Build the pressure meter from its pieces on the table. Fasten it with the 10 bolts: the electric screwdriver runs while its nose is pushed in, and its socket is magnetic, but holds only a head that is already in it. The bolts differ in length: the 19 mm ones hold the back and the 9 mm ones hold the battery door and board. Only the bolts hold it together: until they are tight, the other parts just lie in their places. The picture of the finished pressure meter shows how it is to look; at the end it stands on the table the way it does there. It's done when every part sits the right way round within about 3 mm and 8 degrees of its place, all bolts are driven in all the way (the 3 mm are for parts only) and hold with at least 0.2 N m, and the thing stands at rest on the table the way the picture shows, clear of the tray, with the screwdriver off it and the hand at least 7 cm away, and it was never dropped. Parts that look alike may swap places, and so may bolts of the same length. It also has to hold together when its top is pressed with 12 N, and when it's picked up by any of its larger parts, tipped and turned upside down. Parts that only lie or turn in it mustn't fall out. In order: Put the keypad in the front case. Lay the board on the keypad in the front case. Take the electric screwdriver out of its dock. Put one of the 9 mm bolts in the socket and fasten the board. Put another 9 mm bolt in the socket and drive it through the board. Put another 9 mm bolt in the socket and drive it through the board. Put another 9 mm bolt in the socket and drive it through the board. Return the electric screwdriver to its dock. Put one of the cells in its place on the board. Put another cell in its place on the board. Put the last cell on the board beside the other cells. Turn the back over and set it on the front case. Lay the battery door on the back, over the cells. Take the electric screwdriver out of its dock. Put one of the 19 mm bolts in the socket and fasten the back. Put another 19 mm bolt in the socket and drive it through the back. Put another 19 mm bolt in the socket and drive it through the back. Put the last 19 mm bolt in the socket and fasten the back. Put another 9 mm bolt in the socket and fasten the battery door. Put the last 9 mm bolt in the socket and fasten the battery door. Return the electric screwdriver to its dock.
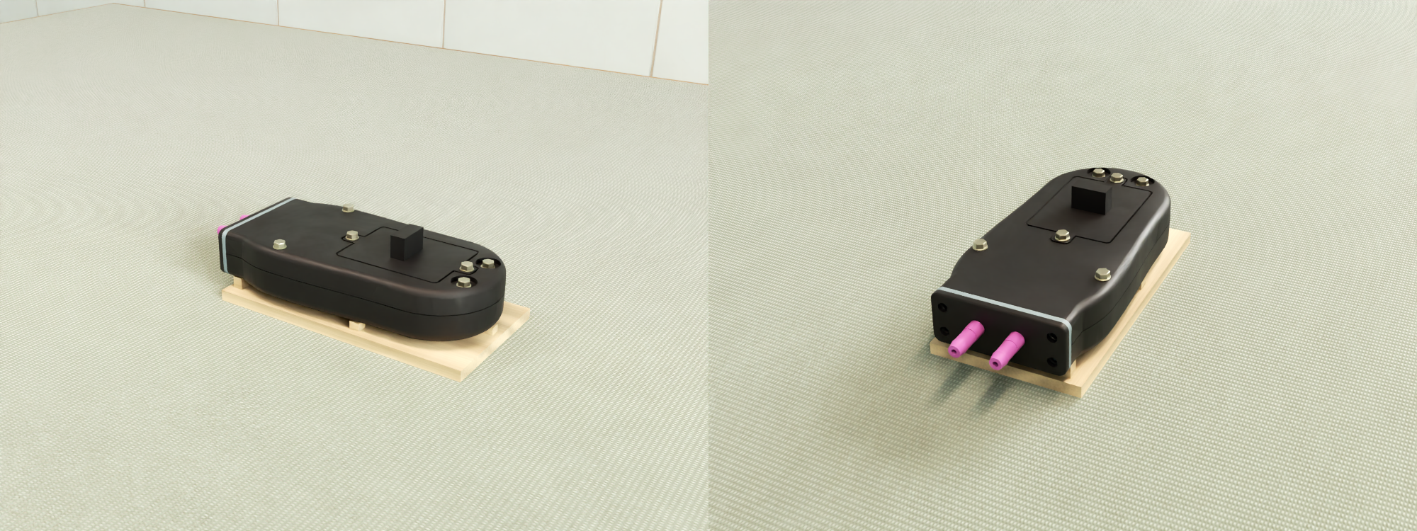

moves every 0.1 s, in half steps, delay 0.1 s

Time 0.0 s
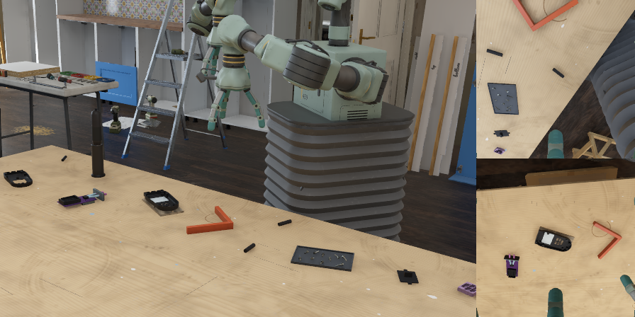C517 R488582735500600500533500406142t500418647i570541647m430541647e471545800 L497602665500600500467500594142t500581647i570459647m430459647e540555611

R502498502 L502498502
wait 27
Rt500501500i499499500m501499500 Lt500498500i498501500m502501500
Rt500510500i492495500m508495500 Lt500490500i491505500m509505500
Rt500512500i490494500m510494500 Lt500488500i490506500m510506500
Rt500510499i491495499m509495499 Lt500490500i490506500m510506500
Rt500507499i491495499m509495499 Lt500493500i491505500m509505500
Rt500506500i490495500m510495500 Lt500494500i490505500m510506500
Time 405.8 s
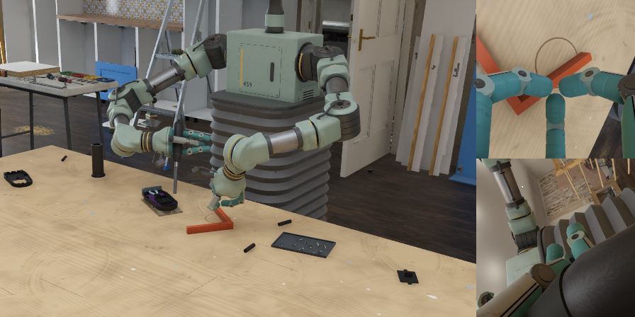C517 R476629703599496490511550586026t500527635i513513656m485508655e406613777 L494659654478583551451446568007t500512633i510494633m490494633e573591645

Rt503508493i501496499m500495500 L621504429468456451500
Rt503508493i499495499 L621504431466456454500
Rt503509493i501496499m500495500 L621502431465454456500
Rt503509493i500495499 L621500433463454458500
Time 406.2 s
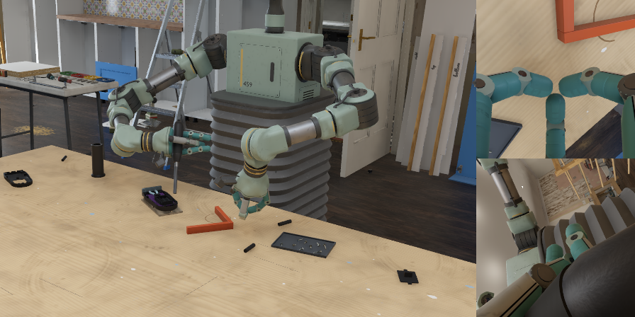C517 R476629703599496490511550586027t500527635i513513656m483509656e406613777 L513661642491594533425472560008t500512633i510494633m490494633e583584645

Rt503510491i500495498m503494499 L619502434460452463500
Rt503510491i502496499m505493498 L618504434459452465500
Rt503510491i503496498 L606510438462456471500
Rt503510492i503497498m504493498 L591520445467464476500
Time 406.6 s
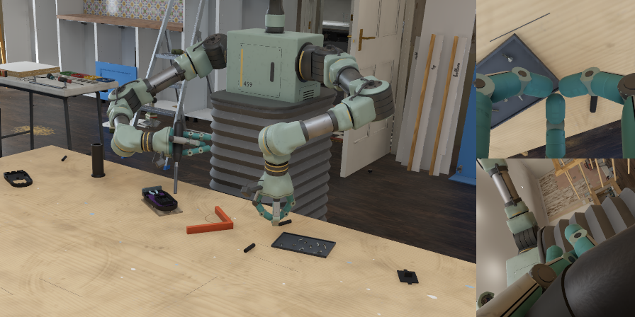C517 R476629703599496490511550586025t500526635i512512655m484508656e406613777 L531662631505599512409499542008t500512633i510494633m490494633e592579646

Rt503509492i501496498m501495499 L562530463476476482500
Rt503509492i502498499 L533538481
Rt503510491i502498500m500496499 L513532495493494495500
Rt503509492i503499501
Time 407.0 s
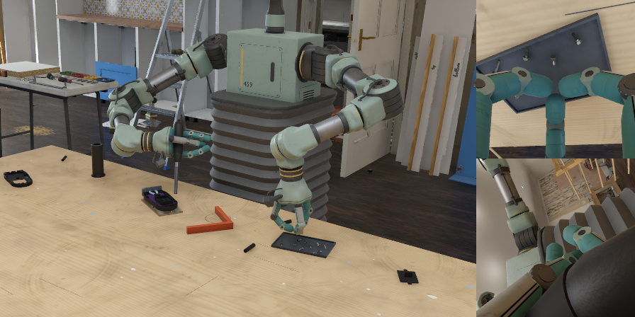C517 R476629703599496490511550586024t500527635i512511652m485507655e406613777 L541667624513599501405512529008t500512633i510494633m490494633e594581647

Rt503508493i501498501
Rt503508493
Rt503508493
Rt503508493i500498500
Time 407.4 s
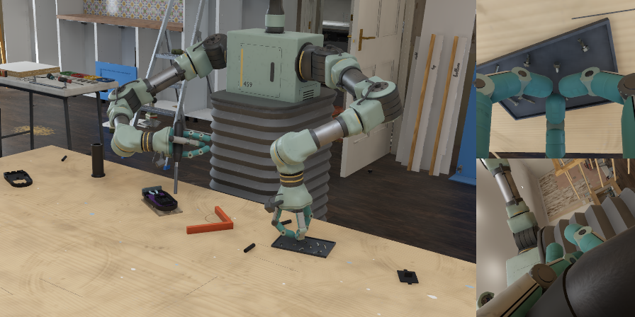C517 R476629703599496490511550586024t500527635i512511654m486507655e406613777 L541668624513599501405513528008t500512633i510494633m490494633e594582647

Rt503508493
Rt503508493i499498501
Rt503508493
Rt503508493i498496500
Rt503508493i499496500m500497500
Rt503508493
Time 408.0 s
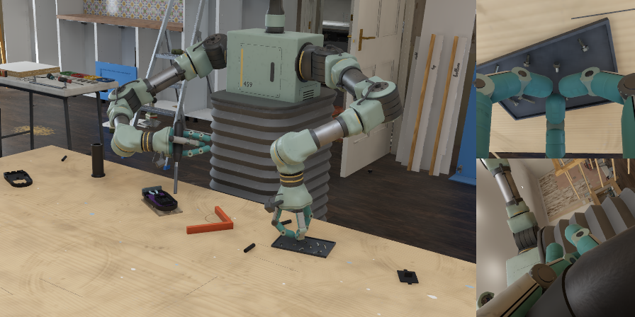C517 R476629703599496490511550586027t500527635i514513656m484508656e406613777 L541668624513599501405513528008t500512633i510494633m490494633e594582647

Rt503508493m499497500
Rt503508493i500497500
Rt503508493
Rt503508493
Rt503508493 L500500502
Rt503508493 L503512504
Rt503508493i498495500 L503524504500498500500
Rt503508493m501496500 L505530503
Rt503508493 L503530504
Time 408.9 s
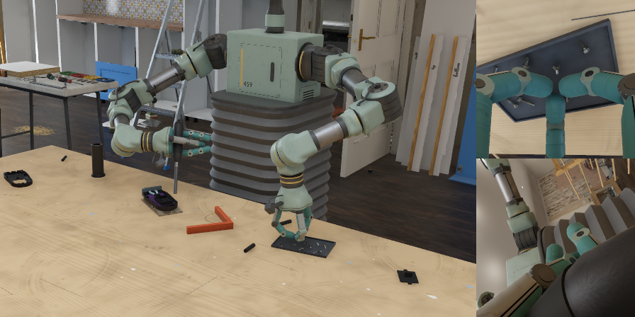C517 R476629703599496490511550586027t500527635i515514656m484508656e406613777 L542671624513599501405513528008t500512633i510494633m490494633e594583647

Rt503508493i499496500 L501524504500498500500
Rt503509493m501496499 L500516502
Rt503509493i498495499m503495499 L500508502
Rt503510491i495493499m504494498
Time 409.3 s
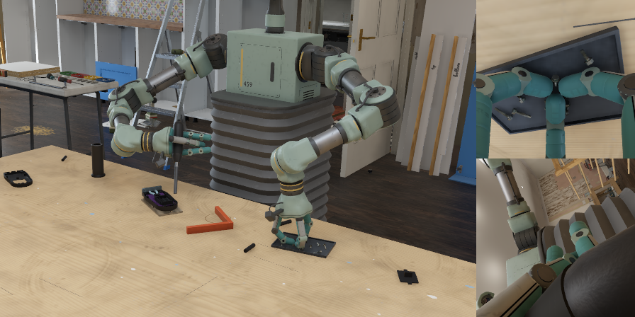C517 R476629703599496490511550586029t500524637i516515657m482510657e406613777 L542674624513599501404512527007t500511632i510494633m490494633e593585647

Rt503510490i494492498
Rt503510491i496493498m501495499 Lt500500502i499501500m501501500
Rt503510492m501495499 Lt500500501i498502498m502502498
Rt503509493 Lt500498499i495503496m505503496
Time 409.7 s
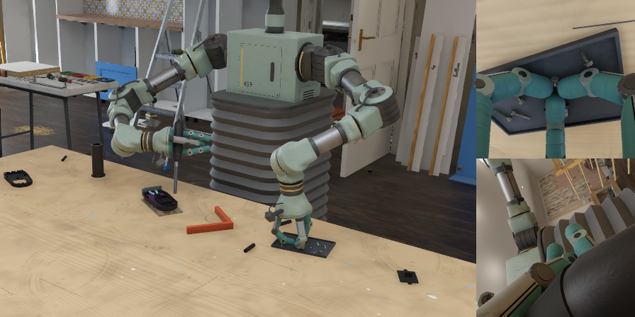C517 R476629704599496490511550586024t500527635i512512655m485508655e406613777 L541675624513599501404512526005t500510631i509494632m490494633e593585647

Rt503509492i499495499 Lt500496497i492505494m508505494
Rt503510491 Lt500496498i494504496
Rt503509492m500496499 Lt500499500i497501499m503501499
Rt503509492
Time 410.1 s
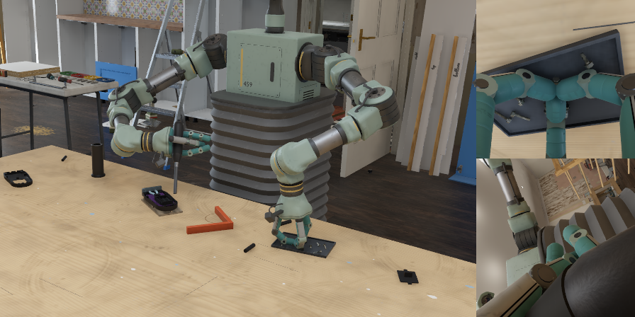C517 R476629703599496490511550586023t500527635i511511654m486508655e406613777 L542675624513599501404512526001t500509630i507496630m493496630e593585647

Rt503508493 Lt500499500
Rt503509493m500496499
Rt503508493i501497500m498496500
Rt503509492
Rt503510491
Rt503509492i501497500
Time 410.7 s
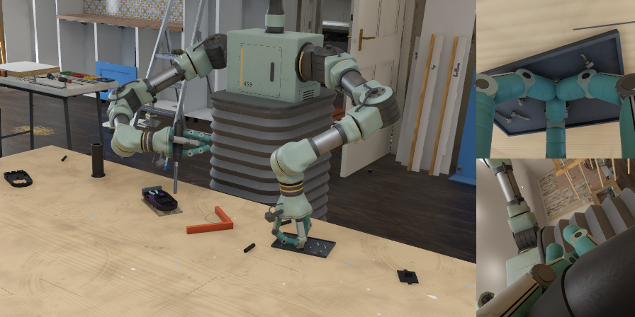C517 R476629703599496490511550586024t500526636i512512655m485508656e406613777 L542675624513599501404512526001t500509630i507496631m493496631e593585647

Rt503509492m500496500
Rt503509493i501497500
Rt503509493i501497500m500496500
Rt503509492
Rt503510491m500496499
Rt503510491i501496500
Rt503510491
Rt503509492m500496500
Rt503509492
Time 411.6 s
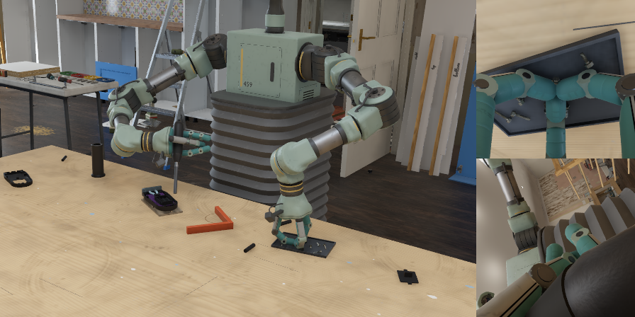C517 R476629703599496490511550586027t500527634i513513655m484508656e406613777 L542675624513599501404512526001t500509630i507496631m493496631e593585647

Rt503508493
Rt503508493m500496499
Rt503508493m499497500 Li497502498
Rt503508493m500496499
Rt503508493i499496500m501496499 L502488502
Rt503508493m501496499 L502474502
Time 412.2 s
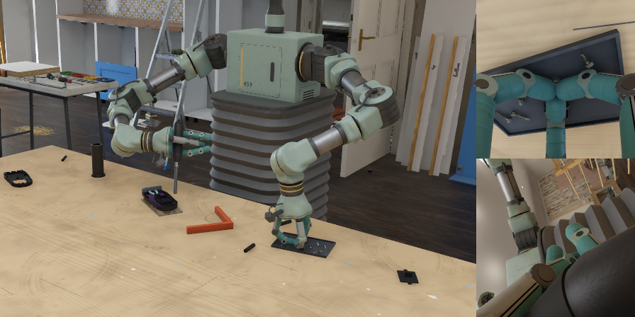C517 R476629703599496490511550586027t500527634i514513655m483509656e406613777 L542675624513599501404512526001t500509630i507496631m493496631e593585647

Rt503508493m502495499 L497456505500504502500t500499500
Rt503508493 L489444508503508506500
Rt503508493 L473446518511522512500
Rt503508493 L452454526518536519500
